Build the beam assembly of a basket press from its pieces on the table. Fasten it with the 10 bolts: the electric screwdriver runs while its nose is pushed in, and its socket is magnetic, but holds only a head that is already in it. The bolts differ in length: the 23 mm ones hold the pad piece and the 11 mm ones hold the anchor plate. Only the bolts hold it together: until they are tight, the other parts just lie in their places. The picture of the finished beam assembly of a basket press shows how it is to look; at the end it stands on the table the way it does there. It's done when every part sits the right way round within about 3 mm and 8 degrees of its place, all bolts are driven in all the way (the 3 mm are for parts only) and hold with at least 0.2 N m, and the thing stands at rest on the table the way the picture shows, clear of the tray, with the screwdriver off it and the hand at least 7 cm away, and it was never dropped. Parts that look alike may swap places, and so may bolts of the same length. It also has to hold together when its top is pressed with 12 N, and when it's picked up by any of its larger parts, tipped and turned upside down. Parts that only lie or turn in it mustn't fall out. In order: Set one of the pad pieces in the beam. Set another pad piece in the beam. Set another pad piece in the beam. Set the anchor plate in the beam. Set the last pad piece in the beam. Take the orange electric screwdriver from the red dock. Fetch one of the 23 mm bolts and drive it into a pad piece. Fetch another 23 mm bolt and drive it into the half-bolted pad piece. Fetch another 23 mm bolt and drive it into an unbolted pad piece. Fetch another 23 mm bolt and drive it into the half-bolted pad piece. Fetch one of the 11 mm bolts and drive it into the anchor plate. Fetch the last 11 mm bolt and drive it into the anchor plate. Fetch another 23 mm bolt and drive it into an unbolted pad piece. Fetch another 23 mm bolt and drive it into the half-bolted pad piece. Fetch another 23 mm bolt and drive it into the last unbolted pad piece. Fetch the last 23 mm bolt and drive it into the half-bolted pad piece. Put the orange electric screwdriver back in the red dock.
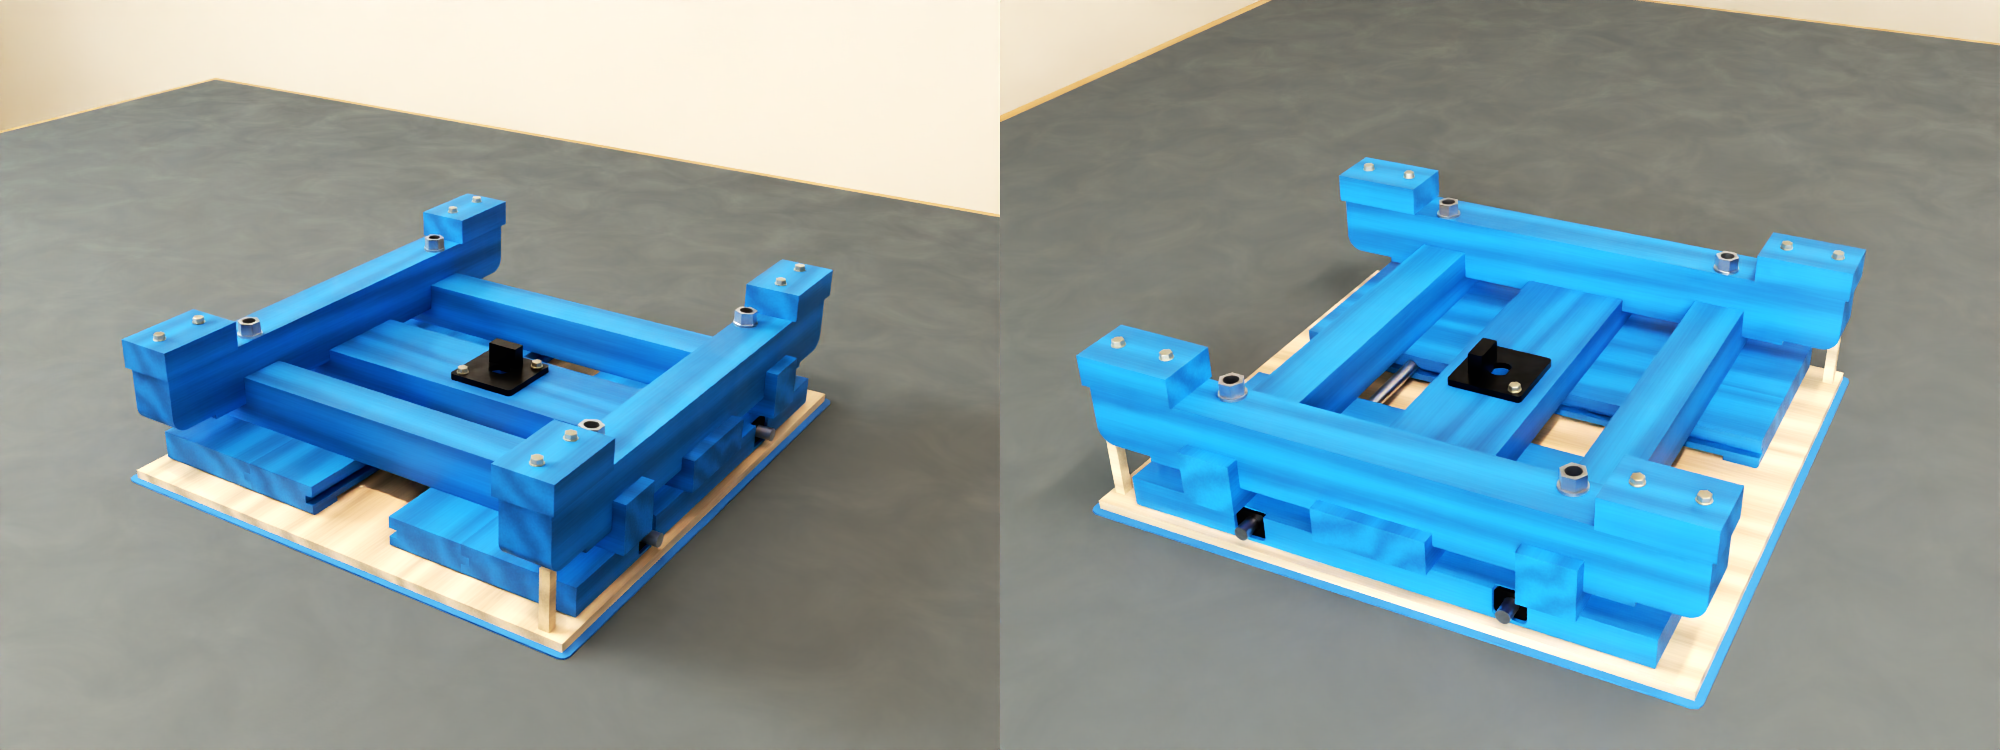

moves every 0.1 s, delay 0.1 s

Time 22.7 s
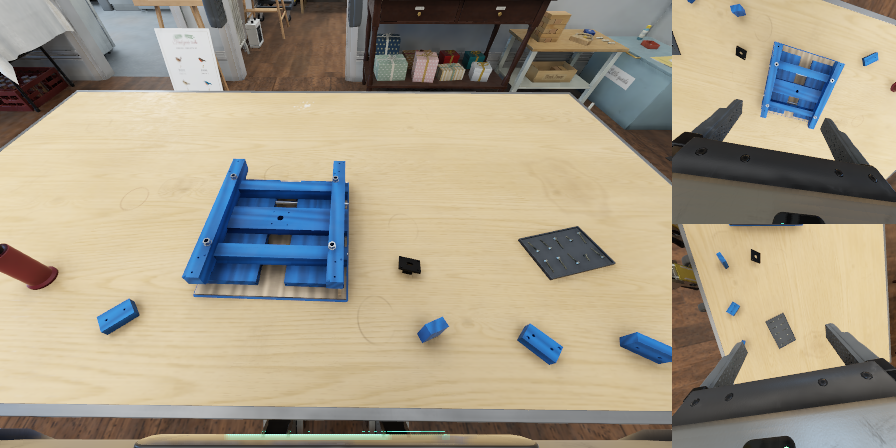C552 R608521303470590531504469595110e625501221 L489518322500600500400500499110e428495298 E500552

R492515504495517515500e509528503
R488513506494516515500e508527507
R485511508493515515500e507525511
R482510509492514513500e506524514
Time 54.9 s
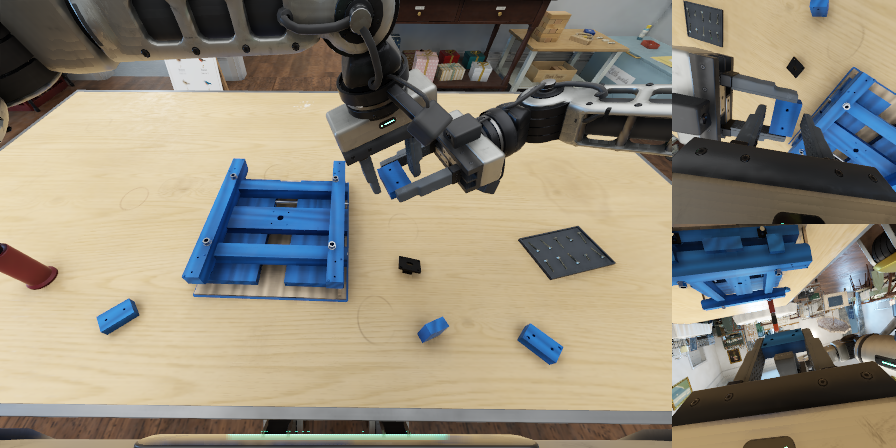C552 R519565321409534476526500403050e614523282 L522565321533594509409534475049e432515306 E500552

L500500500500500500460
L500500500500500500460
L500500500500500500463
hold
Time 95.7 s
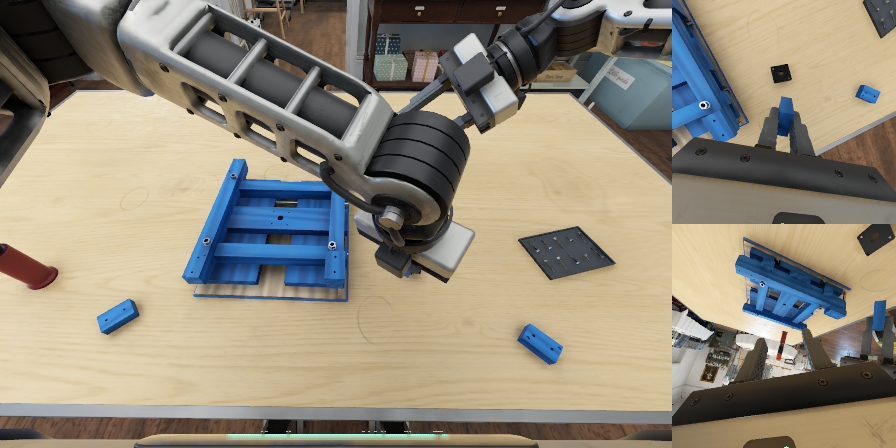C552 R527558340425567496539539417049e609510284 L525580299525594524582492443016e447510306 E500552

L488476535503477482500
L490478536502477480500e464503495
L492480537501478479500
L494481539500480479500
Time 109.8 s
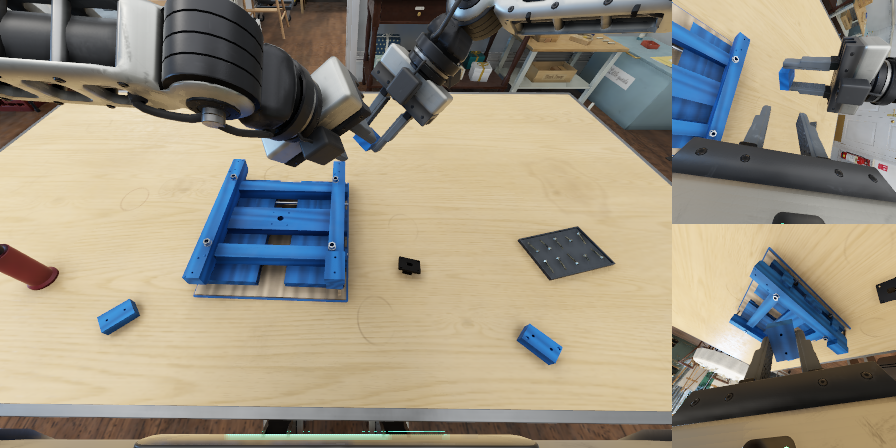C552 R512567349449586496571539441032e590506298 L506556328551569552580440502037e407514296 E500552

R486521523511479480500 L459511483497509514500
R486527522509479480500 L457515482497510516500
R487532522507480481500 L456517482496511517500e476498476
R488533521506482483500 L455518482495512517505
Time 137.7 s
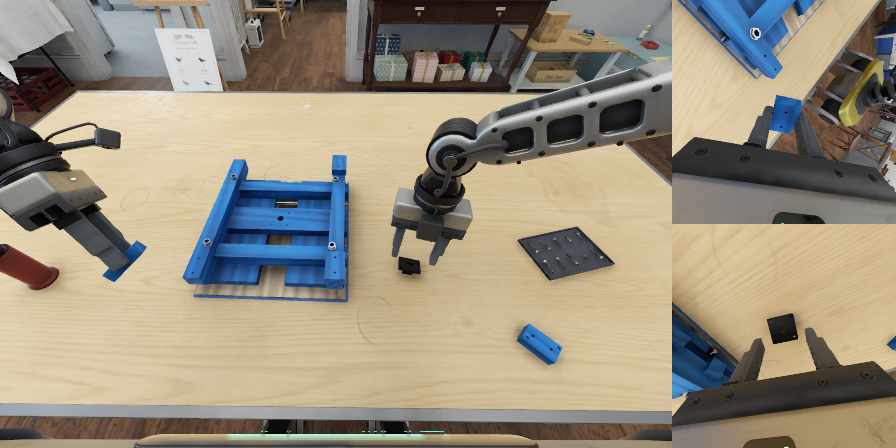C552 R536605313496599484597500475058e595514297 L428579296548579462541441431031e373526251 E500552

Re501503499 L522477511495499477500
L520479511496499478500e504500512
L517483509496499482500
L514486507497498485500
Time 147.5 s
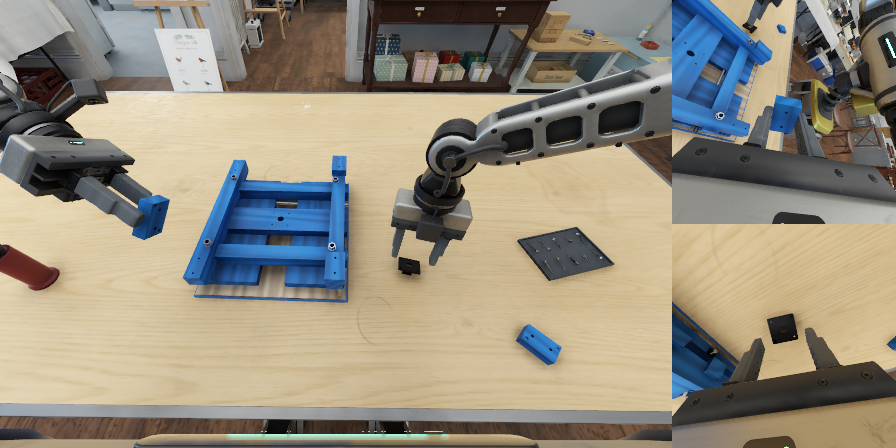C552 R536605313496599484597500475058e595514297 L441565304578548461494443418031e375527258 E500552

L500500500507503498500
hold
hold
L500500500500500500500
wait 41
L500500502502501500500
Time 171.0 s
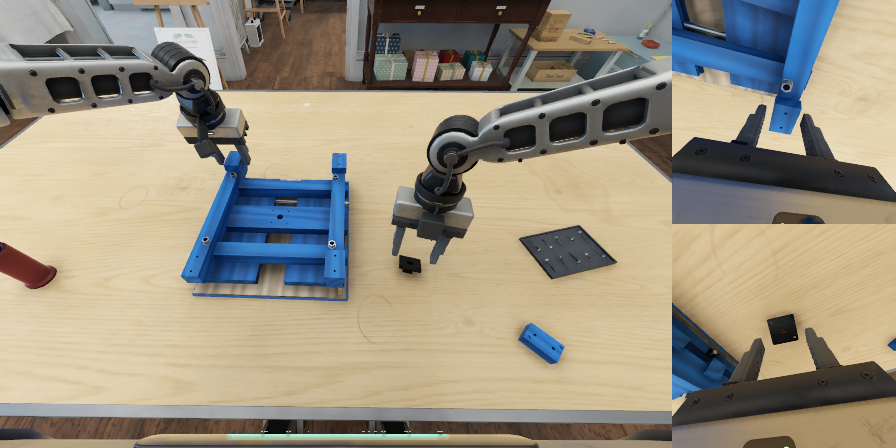C552 R537605312496599484597500474058e596514295 L444595368501597526400500503048e405524296 E500552

R499515499e500513503 L500498500
R499514499 L500496500
R500511499e501511501 L501493499
R500507500 L502488498499498498500
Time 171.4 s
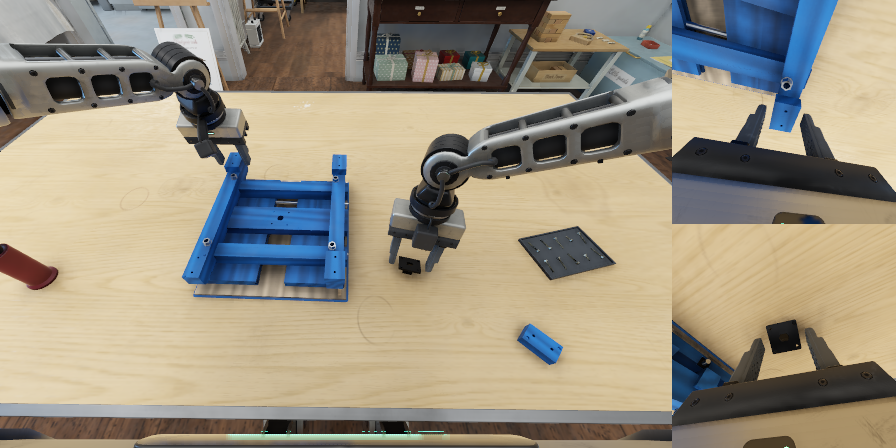C552 R536611313496599483597500475058e595519298 L443594368500597526400500502048e404523295 E500552

R500503500 L504484496499496496503
L507482494498493493500
R500500500500500500460 L512481492496489490493
R500500500500500500460 L516481490494485486500
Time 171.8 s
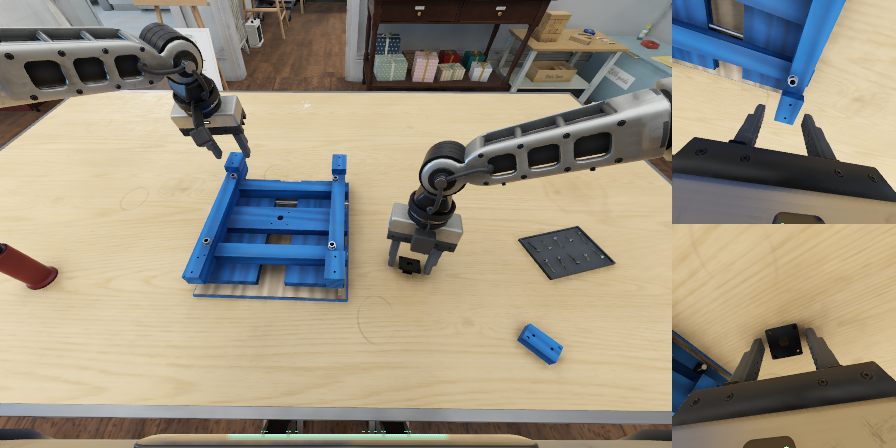C552 R536613313496599484597500475058e595521298 L445587367505597524400506496051e402521294 E500552

R500500500500500500460 L518482488493481484492
L520482487491479482500
L522483486489479481497
L522484487487479482500
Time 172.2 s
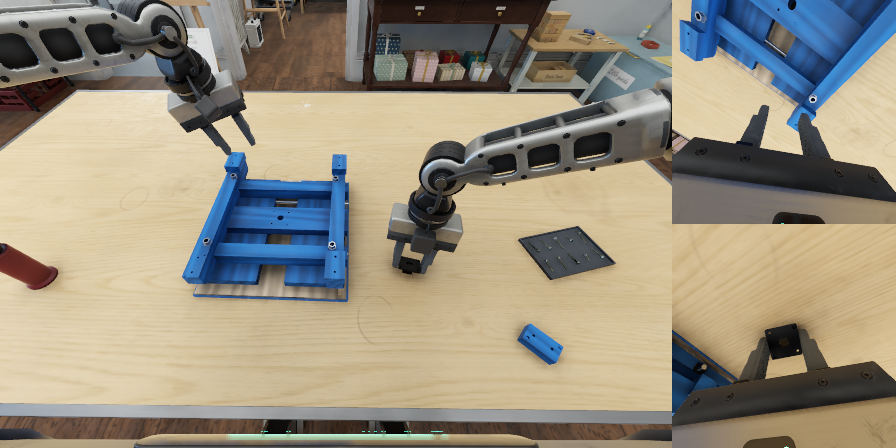C552 R536613313496599484597500475041e595521298 L453579362522596518410527467042e400520292 E500552

R500498500 L522485487486479483497
R500492500 L521485488485480483500
R500488500 L521486488484480483497
R500487500 L520486487482481484500
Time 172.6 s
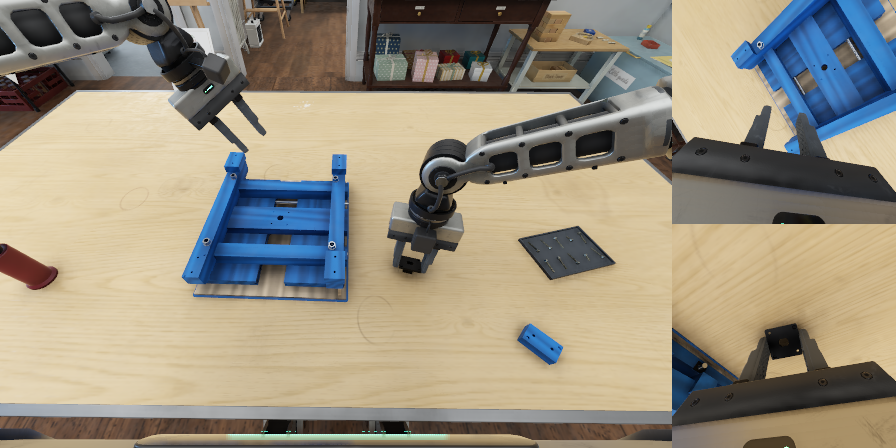C552 R536612313496599484597500475041e595520298 L463572356544590509435538434036e398521291 E500552

R501490500 L521486487481482485497e498501498
L521487487480482485500
L521488487478483486500
L521488487477484486500
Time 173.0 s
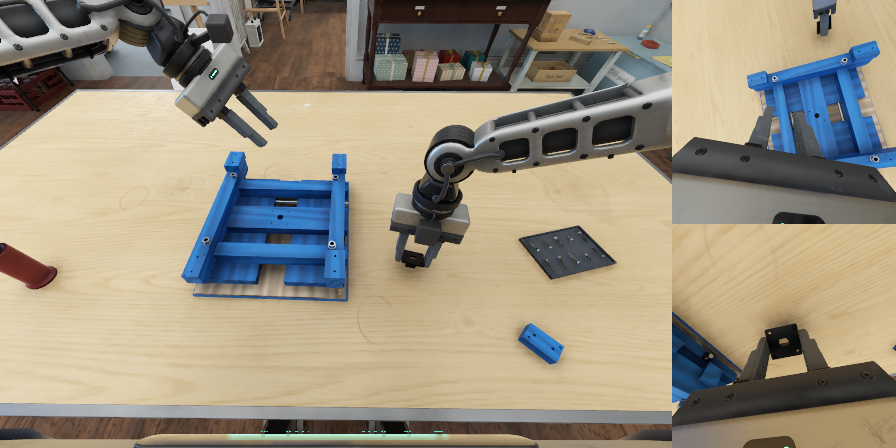C552 R536607313496599484597500475041e596518297 L472565350563578500466527410030e397522290 E500552

L521488486477485487495
L520487486476487488500
L520489487476488489497
L520492489478490490500
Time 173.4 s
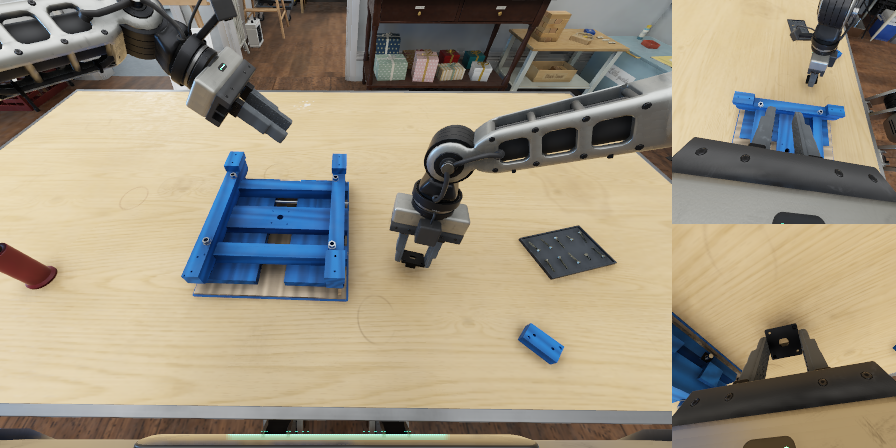C552 R536607313496599484597500475041e596518297 L481560344578562491491496400025e397525290 E500552

L518494491482492492500e502503502
L516497492486495494500
L513500494490497496500
L509502497494498498500
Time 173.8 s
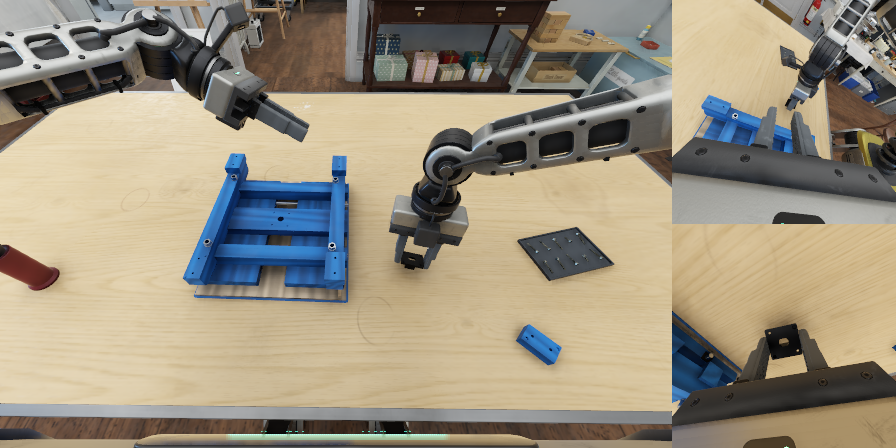C552 R536609312496599483597500475041e596519297 L489558340587548486502468405022e398528291 E500552

L505500499498499499503
L502500499
L500500499500500500496
hold
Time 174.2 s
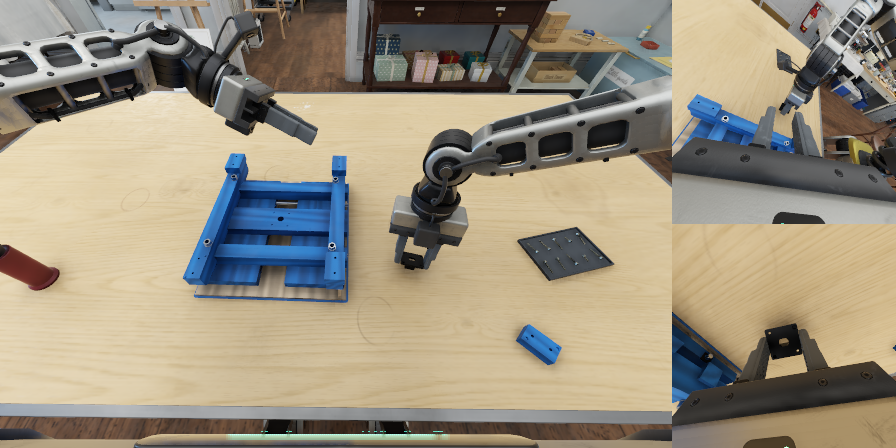C552 R536609313496599483597500475041e596519297 L492558339588545484503463407025e398529291 E500552

hold
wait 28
R499499500
R499496501501500501500
R498493501501501503500
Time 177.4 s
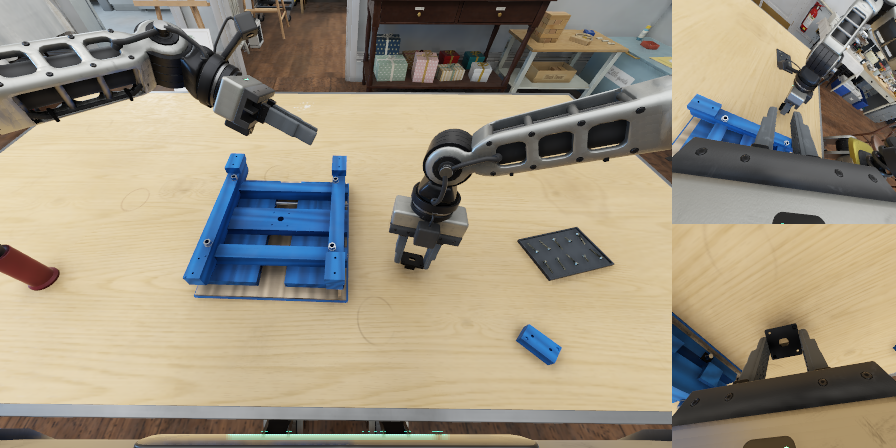C552 R536609313496599484597500475041e596519297 L492559339588545484503463407021e398529291 E500552

R496490502502502505500
R493488504503504509500
R490485507504506513500
R488483509505507516500
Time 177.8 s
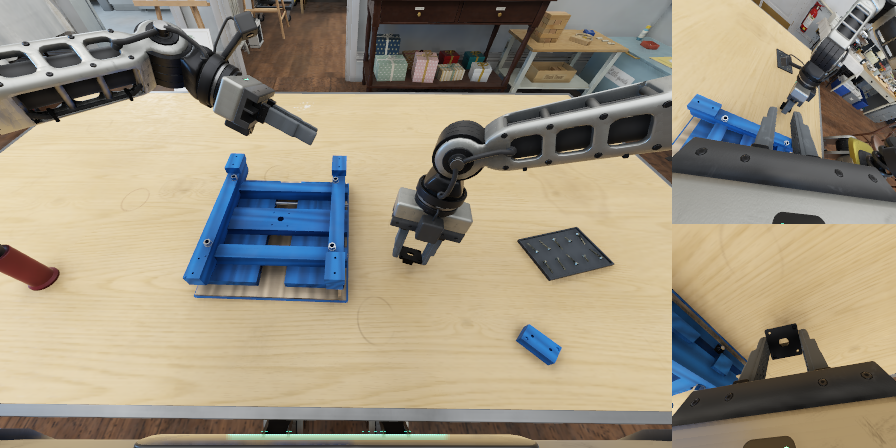C552 R534604314487598487596509472041e600518294 L492559339588545484503463407021e398529291 E500552

R486482510506508519500
R485483511507509521500
R484482511507510522500
R484482511506509523500
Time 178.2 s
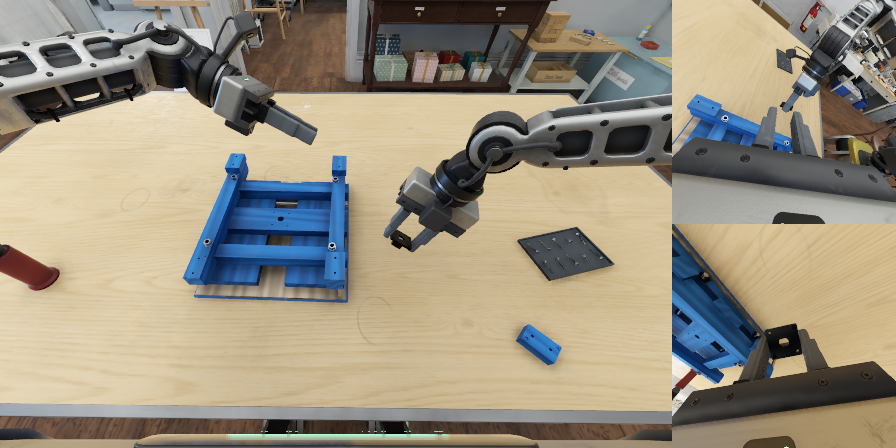C552 R528597318459591499585538463041e609521287 L492559339588545484503463407021e398529291 E500552

R484482512505509523500
R484482512505509523500
R485483511505508524500
R486483511505507524500
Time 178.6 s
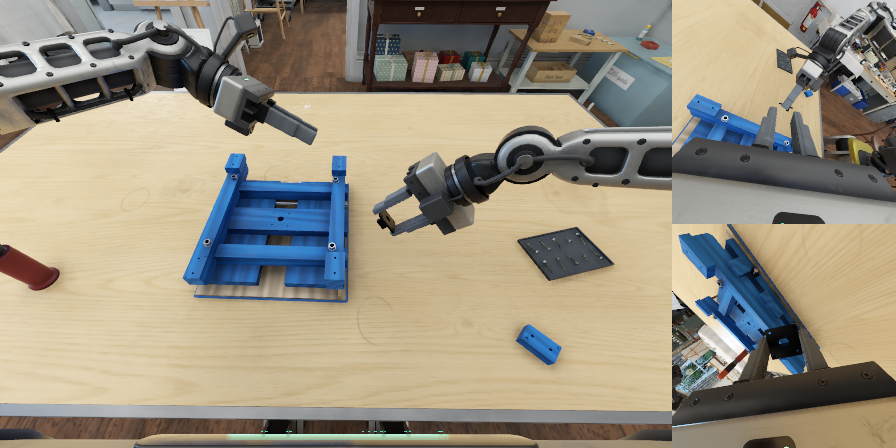C552 R520589323431571513560567457041e616527279 L492559339588545484503463407021e398529291 E500552

R487483512504507524500
R486482512504507524500
R486483511504507524500
R487483511504506524500e495546488
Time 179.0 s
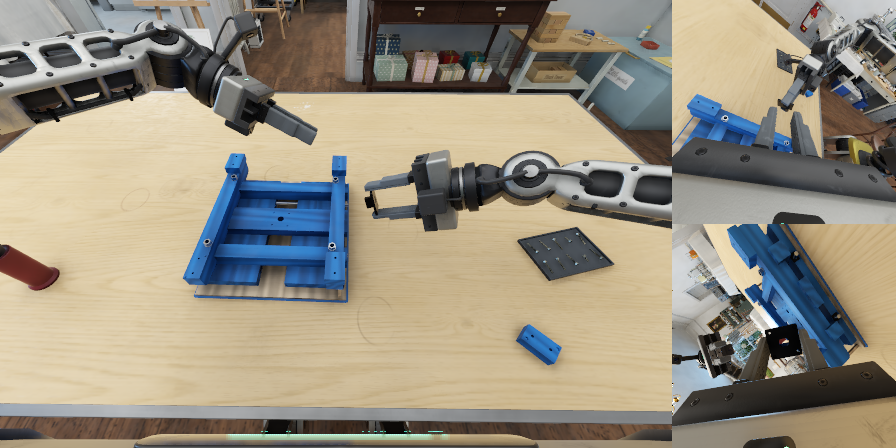C552 R514581328412540526527586457041e619540274 L492559339588545484503463407021e398529291 E500552

R487484510504505523500
R488484510503505523500
R489484510503505524500
R490485510504504524500
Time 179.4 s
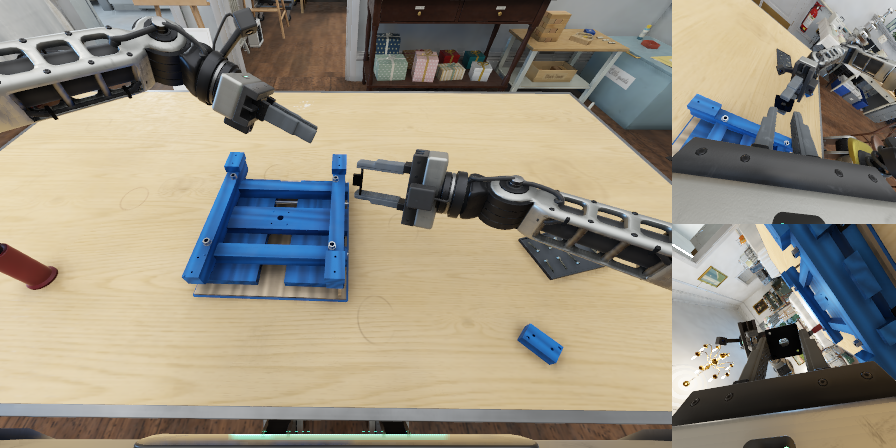C552 R508573333406506534491591460041e615561268 L492558339588545484503463407021e398529291 E500552

R489486510503503521500
R488487510503503517500
R488489508502502513500
R490492506501501509500
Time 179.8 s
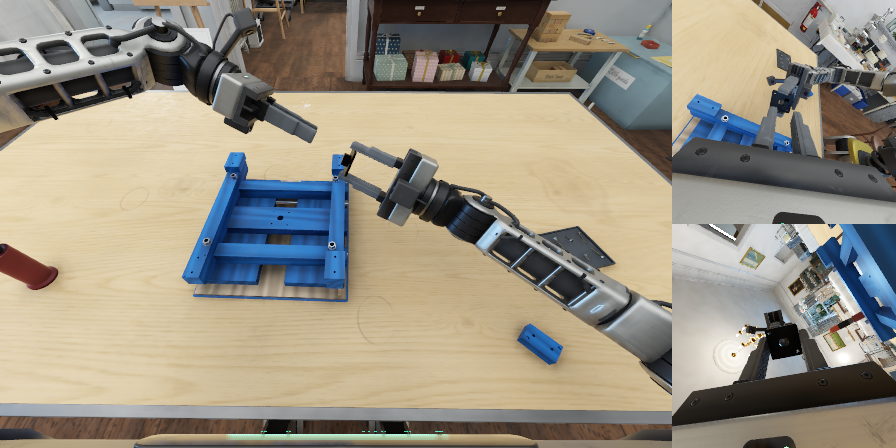C552 R503567337411475538461585465041e600581262 L492558339588545484503463407021e398529291 E500552

R492494504501501505500
R493496503
hold
hold
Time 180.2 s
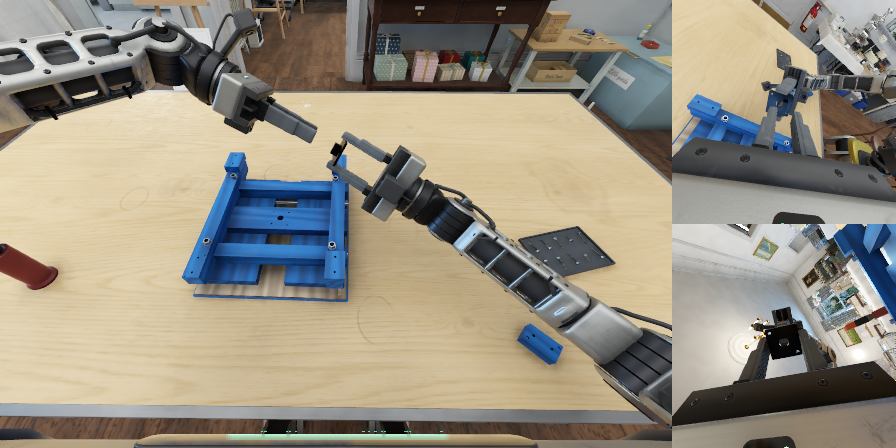C552 R500564339414466539453582467041e593586263 L492558339588545484503463407021e398529291 E500552

hold
hold
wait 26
L502502500
L505504499
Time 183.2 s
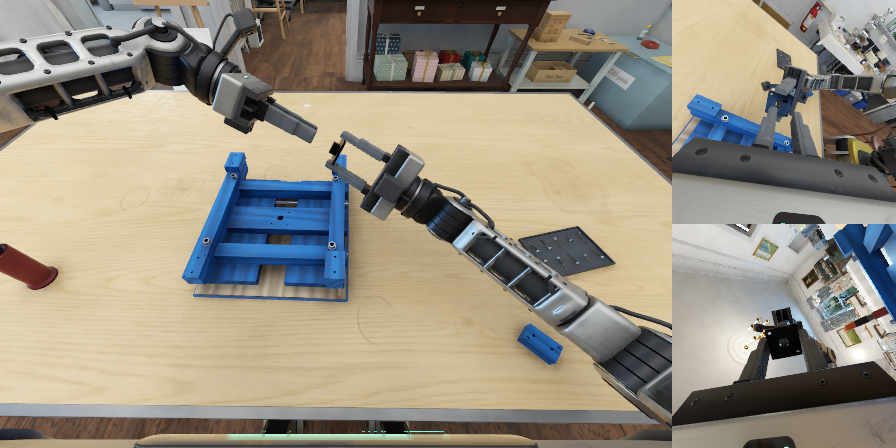C552 R499564339414467539453582467041e593586263 L492558339588545484503463407021e398529291 E500552

L510507497
L514508496500500499500
L514508497
L513507497
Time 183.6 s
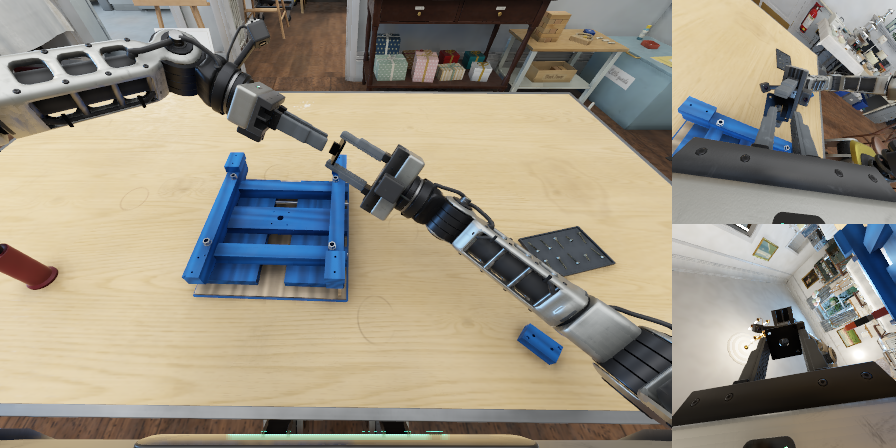C552 R499564339414467539453582467041e593586263 L497561338588545484502463407021e400530292 E500552

L509506498
L506504499
hold
L501501499
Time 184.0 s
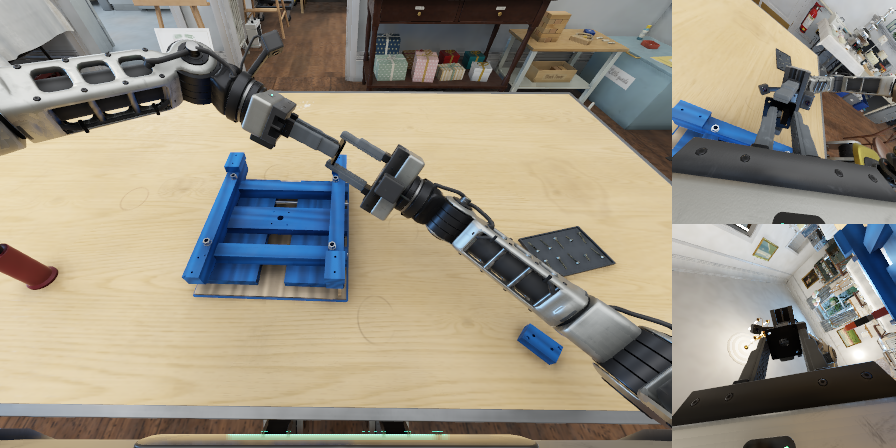C552 R499564339414467539453582467041e593586263 L500563337588545484502463407021e402532294 E500552

L500500500500501500479
L499500500
L500500500
hold
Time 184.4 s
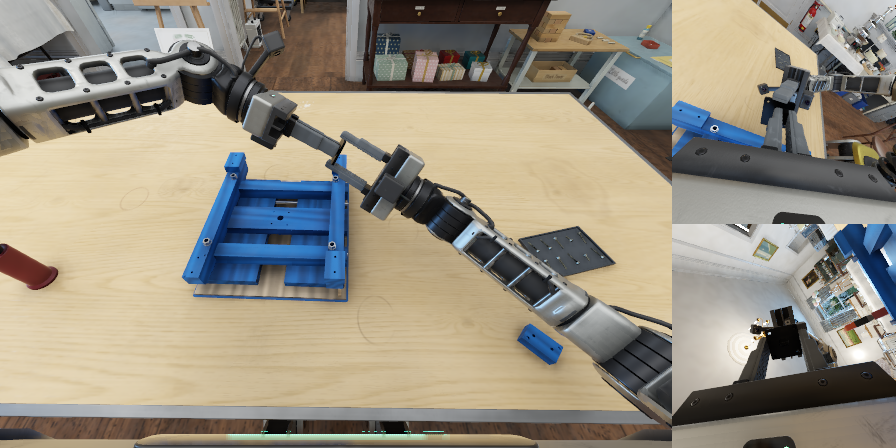C552 R499564340414467540453582467041e593586263 L500563337588544484501463407007e402532294 E500552

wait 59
R500500499500500501517
hold
R500500500
hold
hold
hold
R501501500
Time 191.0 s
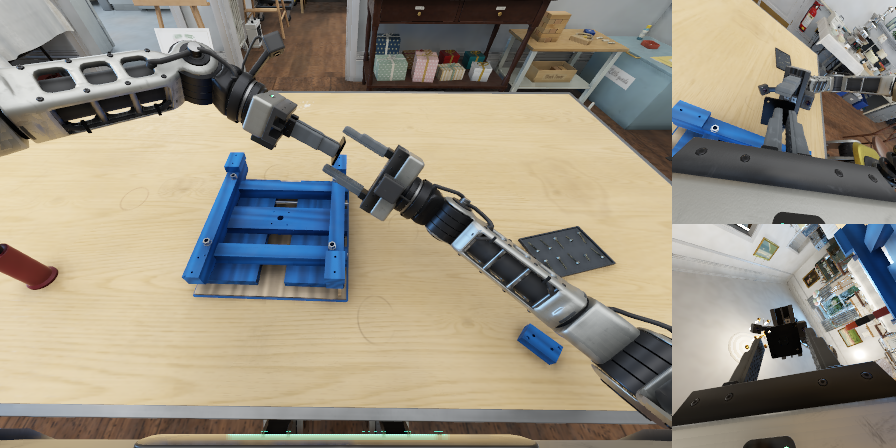C552 R499564339415466540452581467058e593586263 L500563337588545484502463407007e402532294 E500552

R504502499
R507503498 L499500500
R511504495 L497502499501500503500e499493500
R515505492500500499500 L495505499502500506500
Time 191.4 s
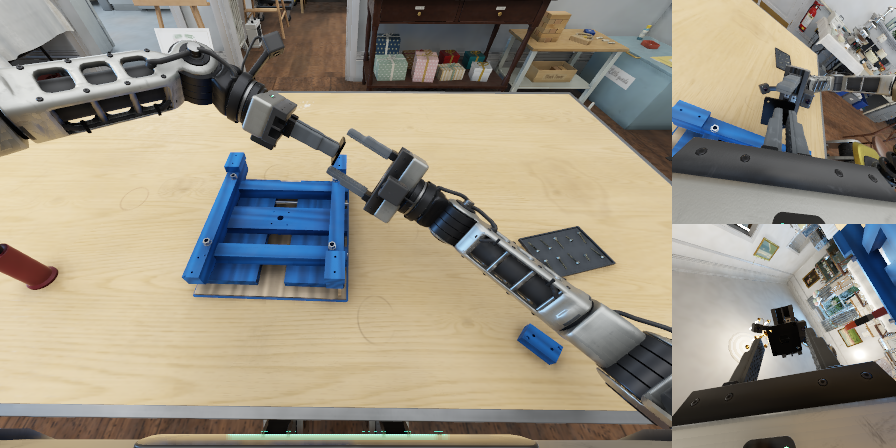C552 R501565339415466540452581467058e594586262 L500564337588545484502463407007e402532294 E500552

R519506490500499498500 L492508499504501509500
R522508488498499497500 L488512498505502512500
R525508485497498494500 L485516497506503516500
R526508482495497490504 L483519497508504520500
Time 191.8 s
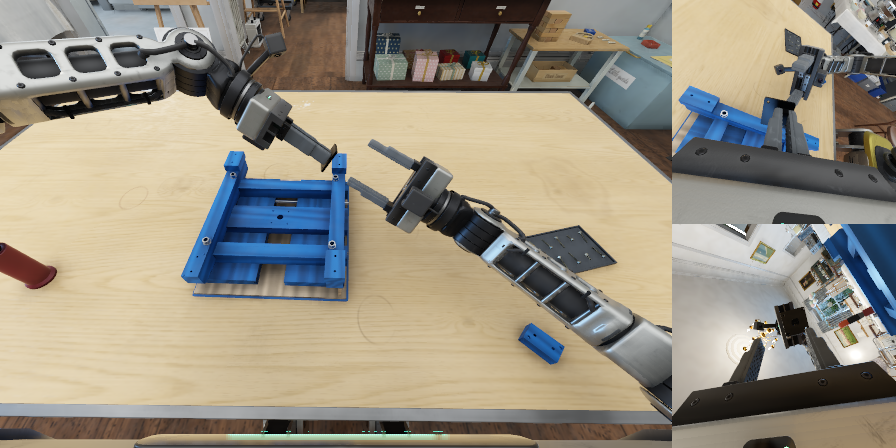C552 R510567334413471539456583464058e601583256 L496567336579559485505470405007e401526294 E500552

R527509480493496486500 L481522497508504522500
R527510478492495483500 L480523497508504522500
R529510477491494480500 L479523498508505522500e509479503
R530511475490493478500 L478523498507505522500
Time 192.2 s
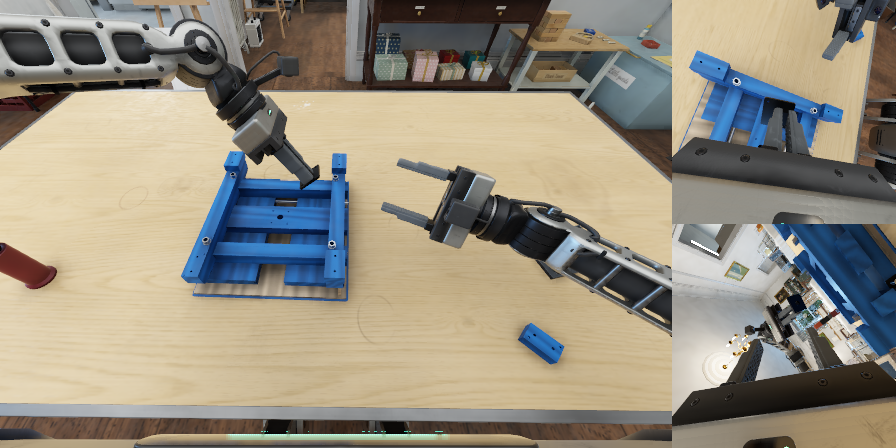C552 R523571325407496535479586453062e618566251 L487577335554583490507484402007e403518294 E500552

R531512474490494478500 L478524497506505522500
R532513474490495478500 L479524497506505522500
R534513474489495478500 L480523498506505520500
R535513474489495478500 L482522498505505518500
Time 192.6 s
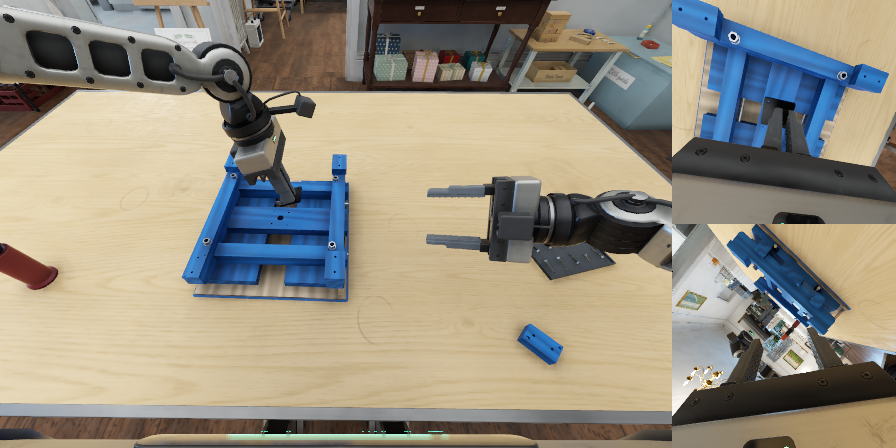C552 R537577313409533525512579440062e629541246 L478588334523597495503495400007e409511296 E500552

R534515474490494478500 L486521498503504515500
R534516473490494478505 L490519499502503511500e515497506
R535516474490495478500 L494515499502501506500
R535516475490496478500 L497510500501501503500
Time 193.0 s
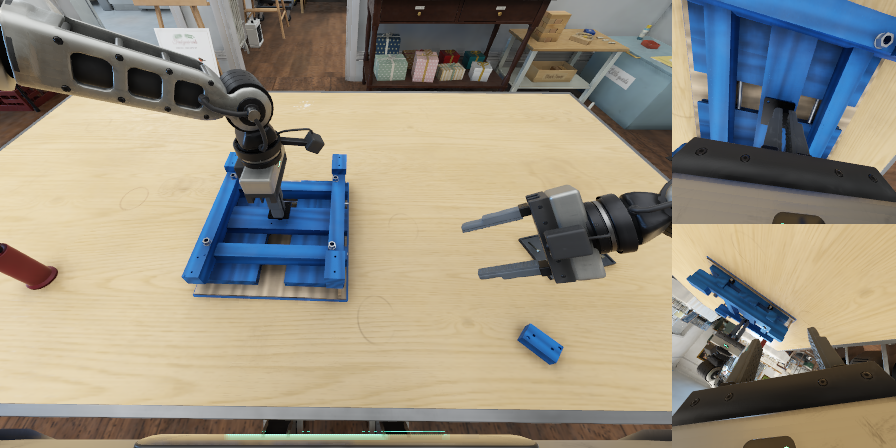C552 R553584301424564511541560431067e631527238 L472598333503600499498499400007e415509299 E500552

R536516474490496477500 L499507500
R536517473490495477500 L500505500
R535518473490495478500
R533519475491496479500
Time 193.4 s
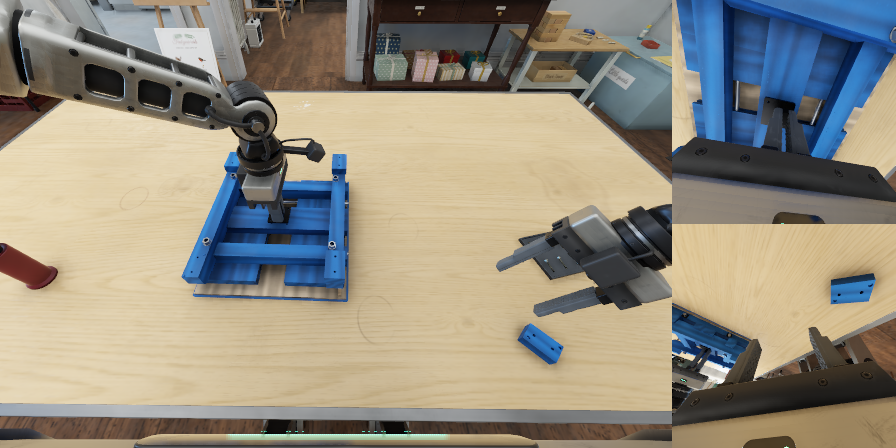C552 R569591290451587496561531427067e631520233 L471600333501600499497499400007e417510300 E500552

R529519478492497481500
R524519481493497484500
R517517486495498489500
R511514491497498493500
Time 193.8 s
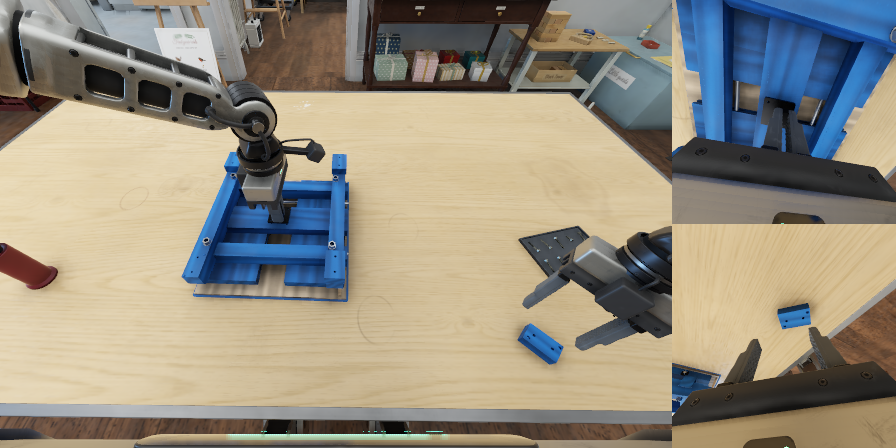C552 R581599281476596484569505428067e631518233 L472600333501600499497500400007e417510300 E500552

R506511494498499496500
R502508497499500498500
hold
hold
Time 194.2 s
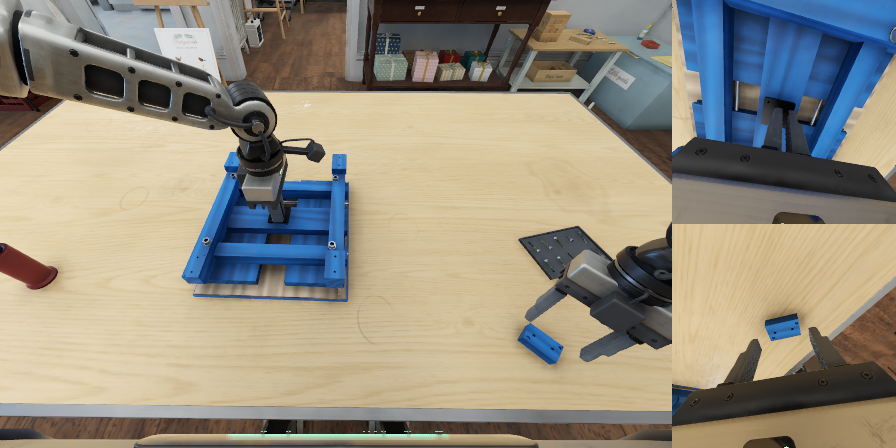C552 R584604279481597482570500428067e631520234 L472600333501600499497500400007e417510300 E500552

hold
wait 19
L500501500500499501500
L500503500
L500504500501500501500
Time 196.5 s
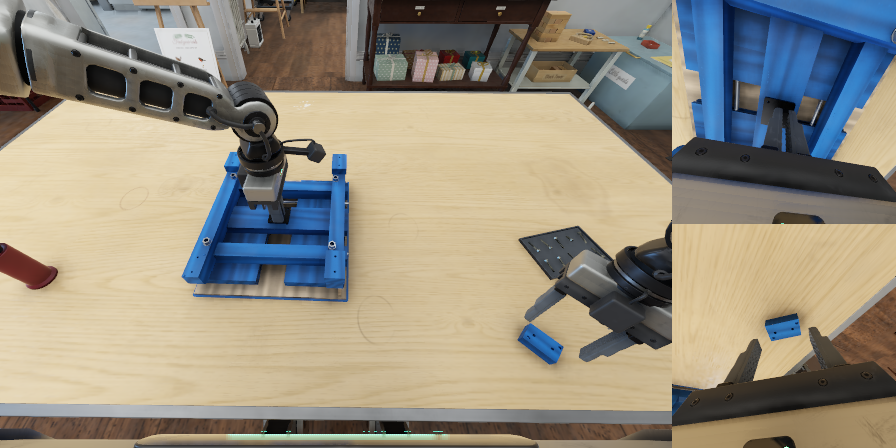C552 R584604279481597482570500428067e631520235 L472601333500600499498499400007e417510300 E500552

L500504500
L500503500500500501500
L500503500
hold
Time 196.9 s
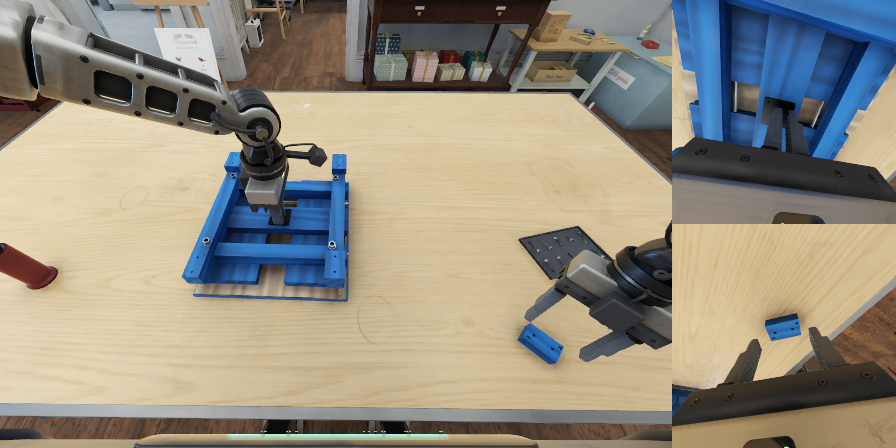C552 R584604279481597482570500428067e631520235 L472602333499600500498500400007e418511301 E500552

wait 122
R500501500 L500502500500500500514
R500504500 L500501500
R499508499 L500499500
R498513498
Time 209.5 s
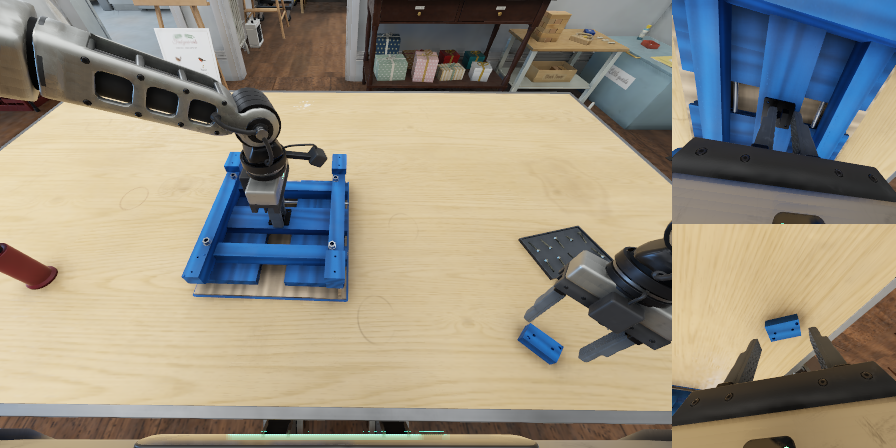C552 R584604279481597482570500428067e631520235 L472602333499600500498500400021e418511301 E500552

R497515498 L500498500
R498514498 L500497500
R499511498 L500492500
R499507499 L501487500499499499500
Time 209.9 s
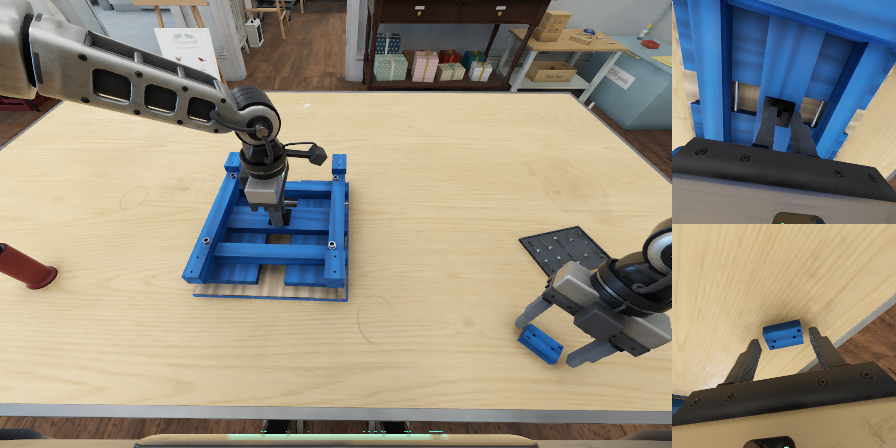C552 R583610278481597482570500428067e631524236 L472601333499600500498500400021e418510301 E500552

R500504500 L503481499498498497505
R500502500 L506475498496497494500
R500501500500499500460 L509469497494496491507
R500500500500499500460 L513465496491493489500
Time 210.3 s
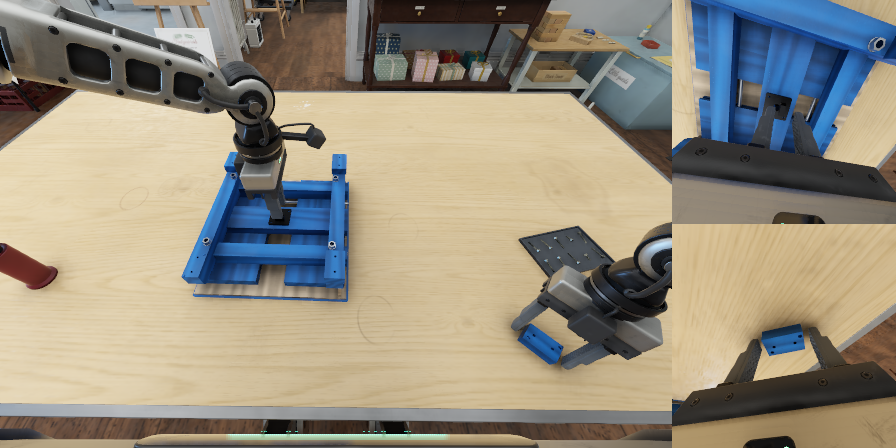C552 R583613277481597482570500428067e631525237 L473593333504600497500497400026e415508299 E500552

R500500500500500500460 L516462495489492487506
R500500500500500500490 L518460494487491485500e491498495
R500500499500500500490 L518460493486490484506
R500500500500500500490 L519463492485491484500
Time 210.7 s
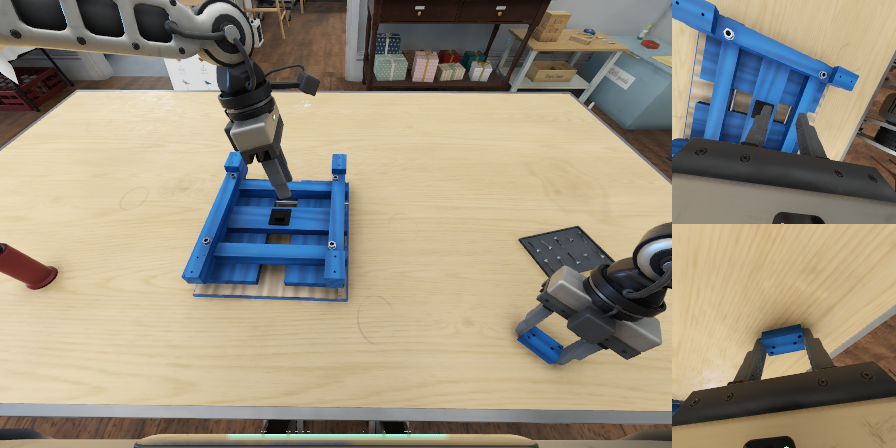C552 R583613278481597482570500429050e631525237 L480576331525595483510480403035e411507296 E500552

R500498500 L519467492485492485506
R500493500 L518473493486492487500
R500489500 L516479494488494489500
R500487500 L514485495491496492500
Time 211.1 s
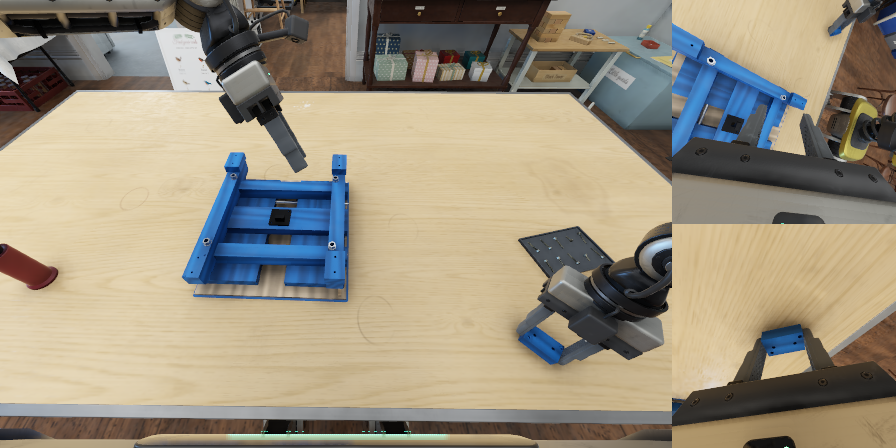C552 R583612277481597482570500429050e631524237 L488561327549581469515456411047e408509296 E500552

R500489500 L511491496493497494500
R500494500 L508497497496498497500
L504501499499499499500
L502501499
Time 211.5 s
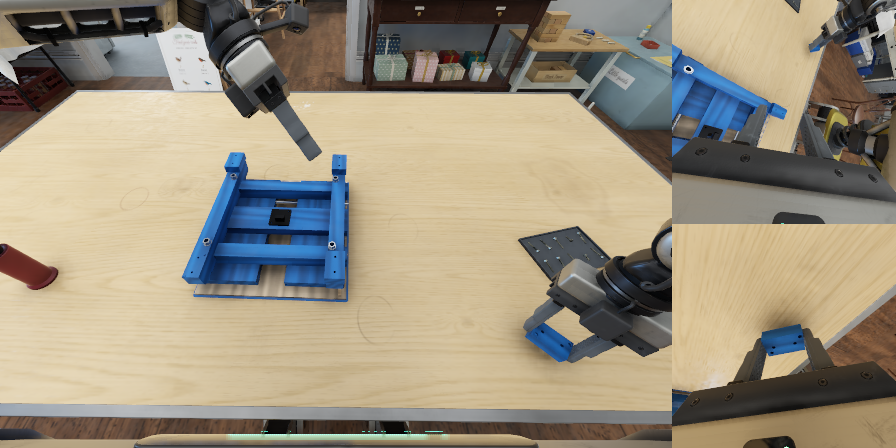C552 R583607277482597482570500429050e631521235 L493557326558573463515446417047e409511296 E500552

hold
hold
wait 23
R499498501
R498495502500500501500
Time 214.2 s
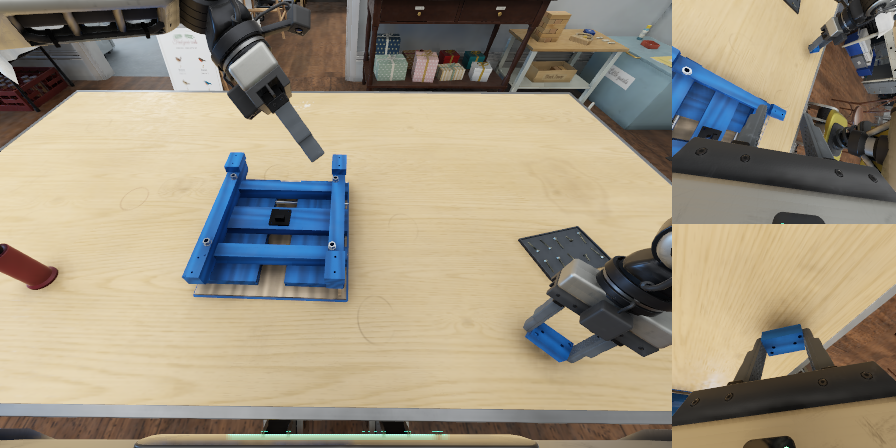C552 R583607277481597482570500429050e631521235 L493557325558573463515446417047e409511296 E500552

R493491504499499505500
R487487506499498508500
R479483511498497512500
R473479514497496516500
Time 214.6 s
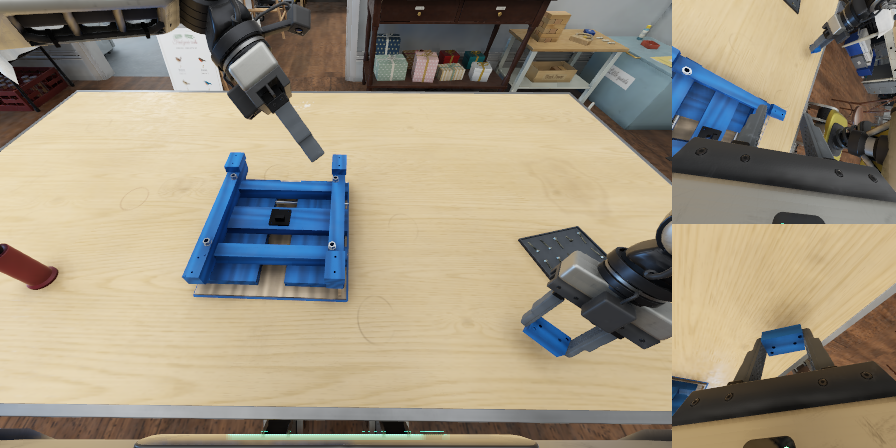C552 R579603279475595481571504430050e631522236 L493557325558573463515446417047e409511297 E500552

R467478517498495520500
R462479519498495523500
R459479521498495525500
R459479523499496525500
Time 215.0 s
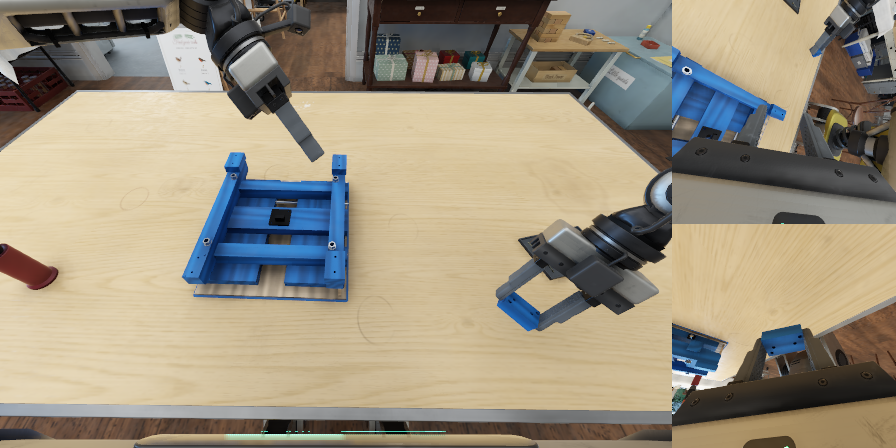C552 R565594286451583474572523435050e631532242 L493557325558573463515446417047e409511297 E500552

R459479523499496525500e491530525
R459479523500497525500
R461479523501498525500
R463479522501498526500
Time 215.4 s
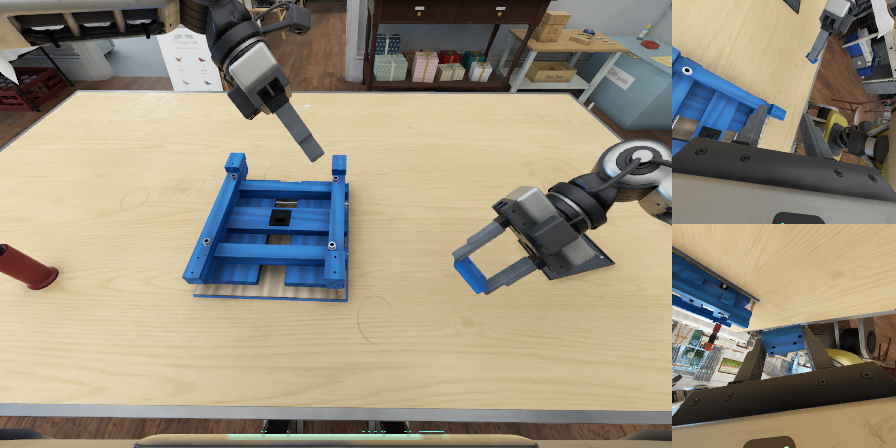C552 R546585296425558469563548439050e626546253 L493557325558573463515446417047e409511296 E500552

R464481522501499526500
R464483522502500525500
R465484522502501525500
R465485522502502525500
